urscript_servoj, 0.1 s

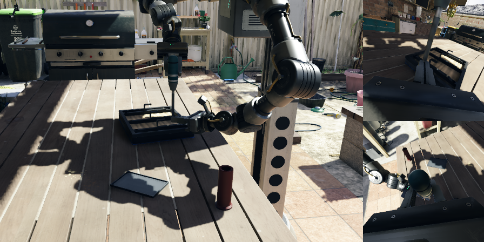R joints 81 -5 -104 105 -27 -23 -86, 352 238 284, 0 77 -64, 100 -1 0, 36. L joints -13 52 -60 105 35 17 -150, 343 244 109, 81 -58 -13, -58 -81 0, 2. Torso joints 854. Base. Camera 407 1458 543, -7 -94 -34, -100 7 2
servoj([1.4159, -0.0879, -1.8234, 1.8302, -0.4750, -0.4030, -1.5089]) # right
rq_move(171) # right
servoj([-0.2207, 0.9099, -1.0529, 1.8302, 0.6191, 0.2989, -2.6126]) # left
rq_move(250) # left
set_torso([0.854])
set_base([0.000, 0.000, 0.0000])

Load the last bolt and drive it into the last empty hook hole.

servoj([1.4067, -0.0868, -1.8308, 1.8283, -0.4687, -0.4100, -1.5214]) # right
rq_move(194) # right
servoj([-0.2256, 0.8730, -1.0429, 1.7711, 0.6514, 0.4005, -2.5948]) # left
rq_move(246) # left
set_base([0.000, 0.000, -0.0001])
